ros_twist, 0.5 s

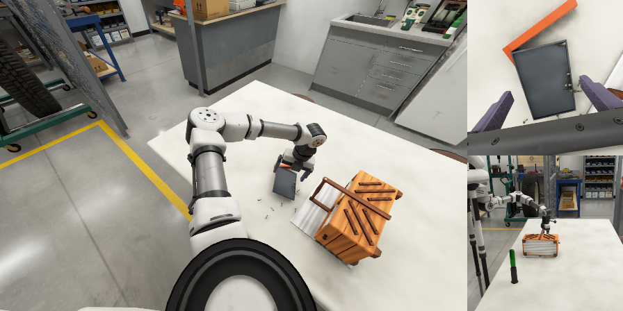R 702 -186 65, -1 13 -99, -22 -97 -12, 107. Base. Head 5 49. Camera 248 7 686, 65 6 -76, 9 -100 0

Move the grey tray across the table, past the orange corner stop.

twist: {linear: {x: -0.004, y: 0.003, z: -0.048}, angular: {x: 0.14, y: 0.02, z: 0.00}}
gripper: {position: 0.110}
cmd_vel: {linear: {x: 0.000, y: 0.000}, angular: {z: 0.000}}
head: {pan: 0.00, tilt: 0.00}
